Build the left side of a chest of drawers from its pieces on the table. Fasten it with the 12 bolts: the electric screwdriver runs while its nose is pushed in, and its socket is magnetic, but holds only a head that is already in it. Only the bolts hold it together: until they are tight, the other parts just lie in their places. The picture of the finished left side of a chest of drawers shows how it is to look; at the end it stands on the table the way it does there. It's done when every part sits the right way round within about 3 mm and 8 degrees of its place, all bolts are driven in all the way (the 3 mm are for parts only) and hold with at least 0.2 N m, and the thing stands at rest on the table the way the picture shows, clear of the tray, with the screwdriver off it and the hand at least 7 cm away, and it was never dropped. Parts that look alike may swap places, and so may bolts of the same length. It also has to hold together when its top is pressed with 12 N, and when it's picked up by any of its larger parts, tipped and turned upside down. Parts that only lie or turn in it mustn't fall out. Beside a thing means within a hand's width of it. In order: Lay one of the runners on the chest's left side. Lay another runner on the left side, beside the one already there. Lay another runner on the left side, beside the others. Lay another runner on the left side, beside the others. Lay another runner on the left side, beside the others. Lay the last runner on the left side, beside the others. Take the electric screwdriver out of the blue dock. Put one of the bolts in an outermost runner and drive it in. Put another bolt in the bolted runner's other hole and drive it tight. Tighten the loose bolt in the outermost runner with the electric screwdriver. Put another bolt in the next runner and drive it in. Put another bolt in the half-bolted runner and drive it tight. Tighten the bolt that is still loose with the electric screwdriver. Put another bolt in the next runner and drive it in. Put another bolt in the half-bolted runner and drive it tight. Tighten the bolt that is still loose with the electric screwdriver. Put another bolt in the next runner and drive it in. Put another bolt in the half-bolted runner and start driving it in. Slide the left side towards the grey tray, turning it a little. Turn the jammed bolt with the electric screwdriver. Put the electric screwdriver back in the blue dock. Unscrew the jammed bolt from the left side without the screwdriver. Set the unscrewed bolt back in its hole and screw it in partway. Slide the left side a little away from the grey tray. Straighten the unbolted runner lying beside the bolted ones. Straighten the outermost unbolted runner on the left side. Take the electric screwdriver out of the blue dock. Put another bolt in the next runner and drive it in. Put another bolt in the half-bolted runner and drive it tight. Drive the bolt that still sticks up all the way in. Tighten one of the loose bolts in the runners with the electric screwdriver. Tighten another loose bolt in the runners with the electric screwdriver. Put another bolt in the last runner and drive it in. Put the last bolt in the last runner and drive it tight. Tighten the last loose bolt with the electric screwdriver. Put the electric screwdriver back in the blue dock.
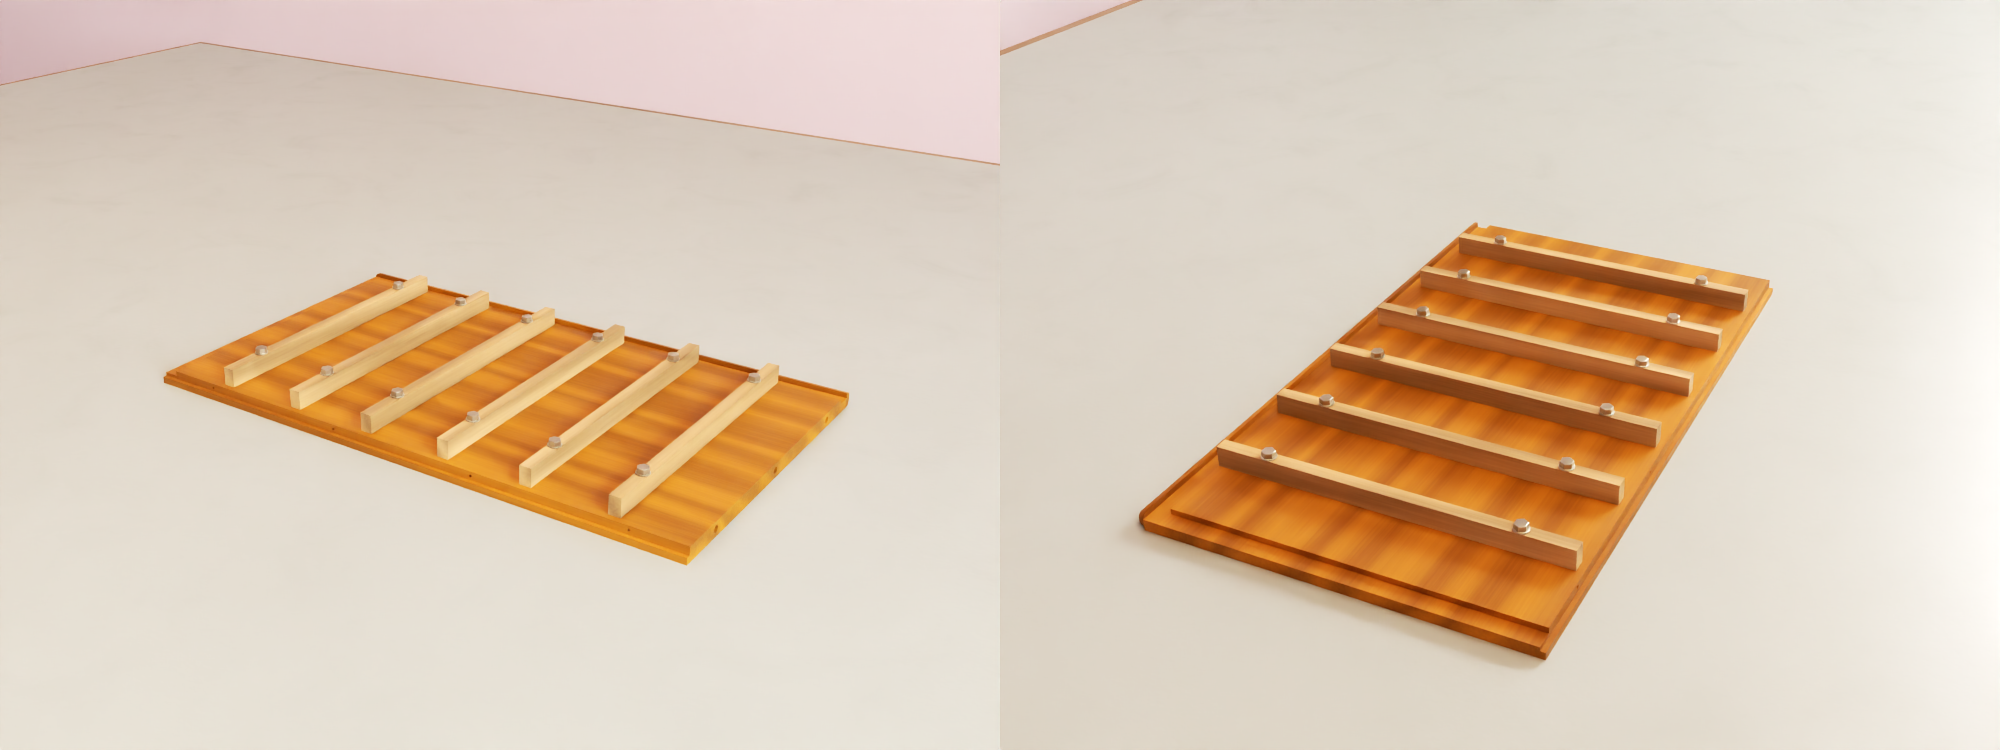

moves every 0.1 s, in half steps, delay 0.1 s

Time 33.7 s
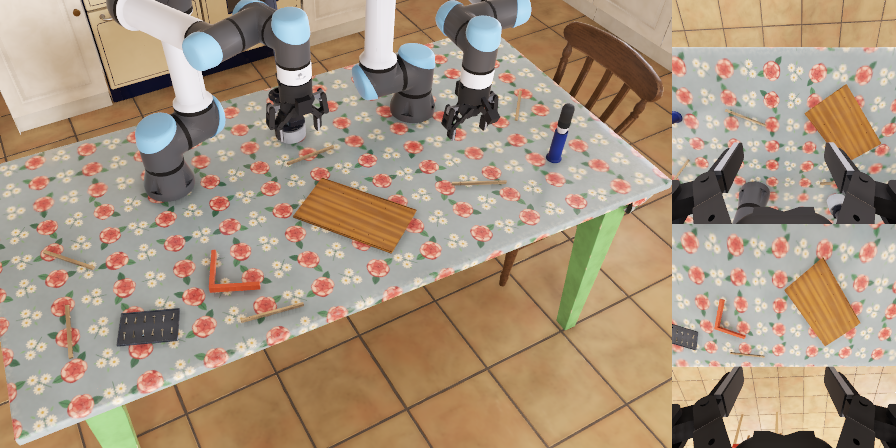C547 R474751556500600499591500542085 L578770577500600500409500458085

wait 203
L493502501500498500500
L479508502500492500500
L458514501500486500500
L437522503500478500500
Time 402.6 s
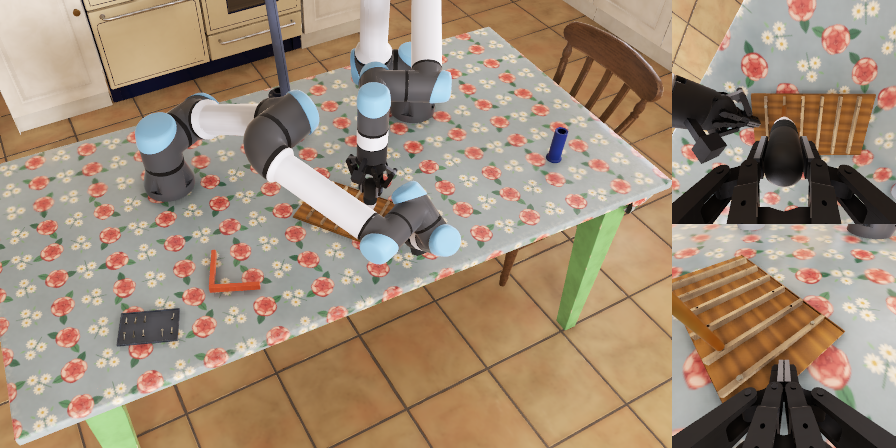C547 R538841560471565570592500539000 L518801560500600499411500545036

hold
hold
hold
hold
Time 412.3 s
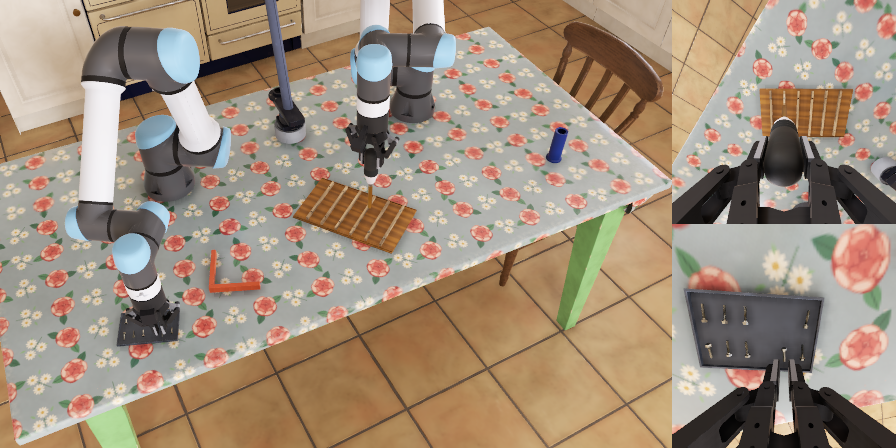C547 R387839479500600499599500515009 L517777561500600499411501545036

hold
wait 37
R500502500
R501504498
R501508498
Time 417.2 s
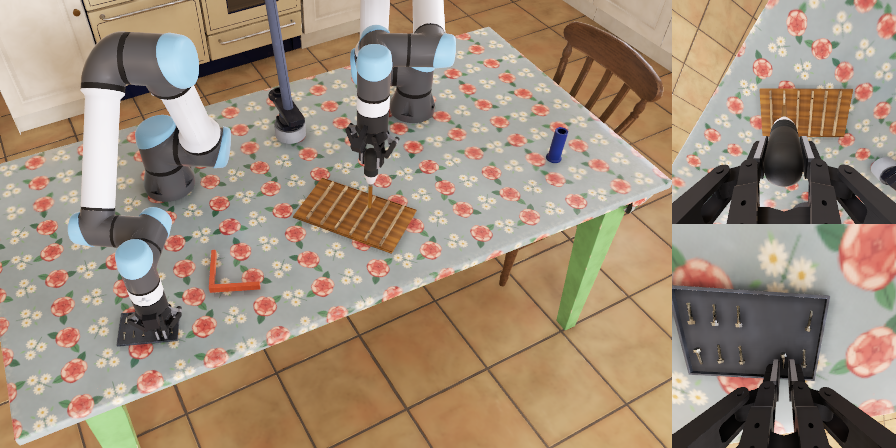C547 R387843479500600499599500515009 L517777561500600499411501545036

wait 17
R500502500500500500495
R500502500500500500495
hold
hold
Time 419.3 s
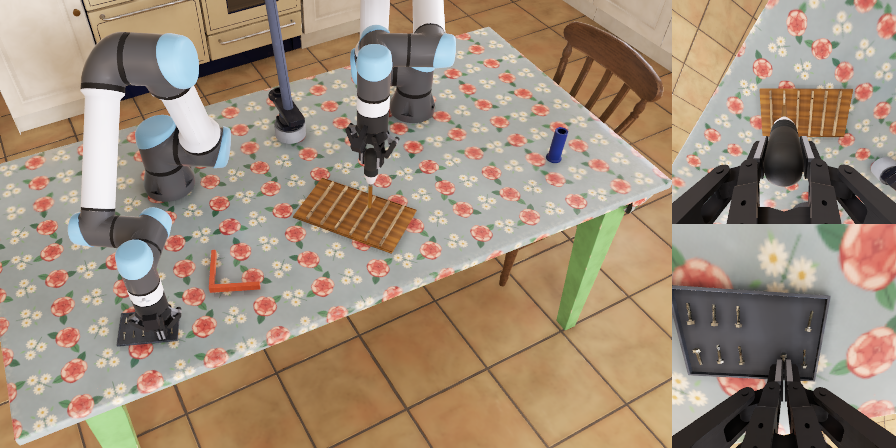C547 R387843479500600500599500515002 L517777561500600499411501545036

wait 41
R500492500
R500476500
R508456506502500501500
R524436515506500501500
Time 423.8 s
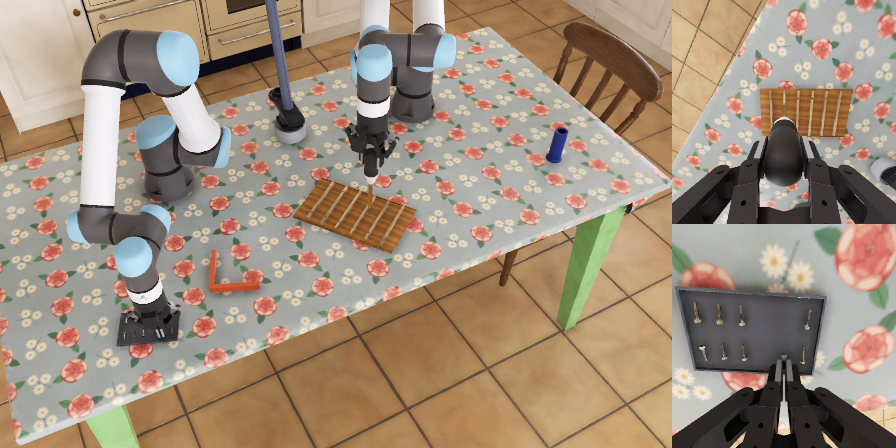C547 R387840479500600500599500515002 L517777561500600499411501545036

R542424525510500502500
R556422536514502502500
R567426542518502504500
R572430545521502503500
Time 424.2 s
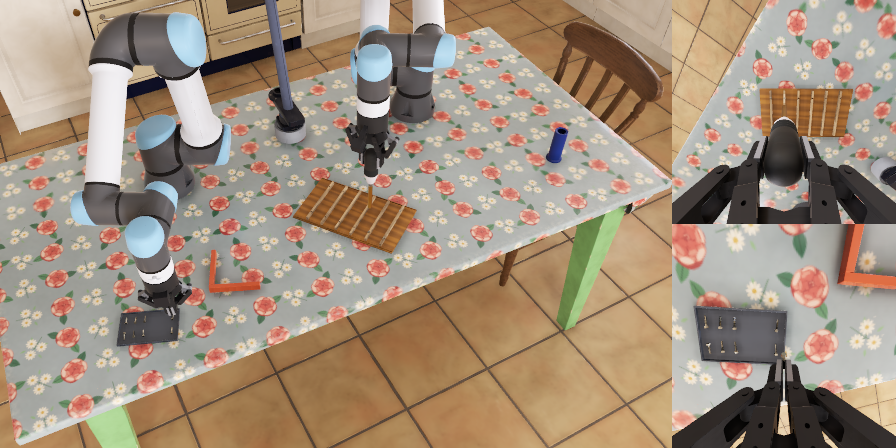C547 R397824486498600508599500515002 L517777561500600499411501545036

R574432546523502502500
R573432547525502502500
R575438548525502502500
R580446551527502503500
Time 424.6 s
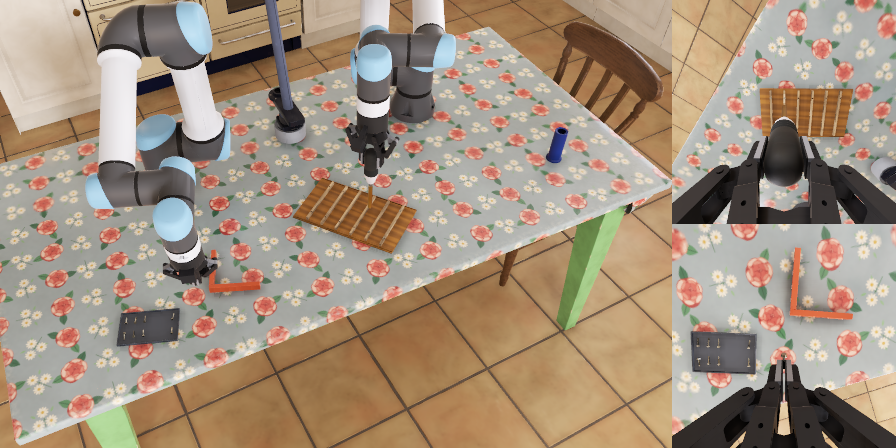C547 R413809496496597523599501514002 L517776561500600499411501545036

R585456555530502502500
R588468558531502503500
R591480557531502503500
R592488558531502503500
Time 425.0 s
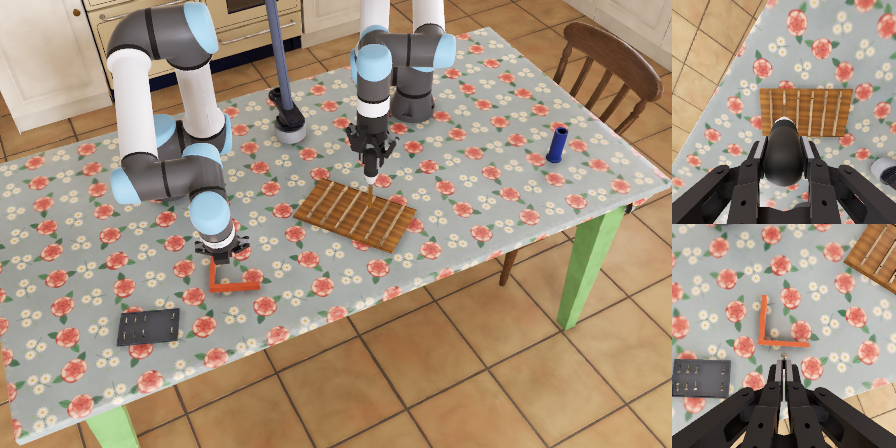C547 R432800508494590542599501512002 L517776561500600499411501545036

R596494560531502503500
R596498560532502501500
R594500559532504501500
R594502559533504504500
